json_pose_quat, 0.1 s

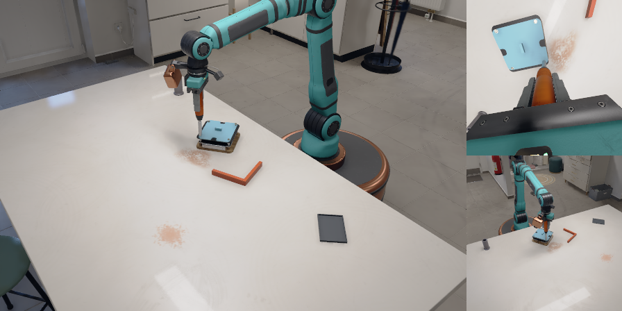R 690 232 937, 1 1 -100, 48 88 1, 31. Base. Camera 948 1628 1691, -22 -79 -57, -96 27 0
{"arm": {"position": [0.690, 0.232, 0.937], "rotation": [0.004, 0.247, 0.969, 0.004], "gripper": 0.031}, "base": [0.000, 0.000, 0.000]}

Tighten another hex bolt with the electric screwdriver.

{"arm": {"position": [0.689, 0.232, 0.922], "rotation": [0.004, 0.247, 0.969, 0.000], "gripper": 0.000}}
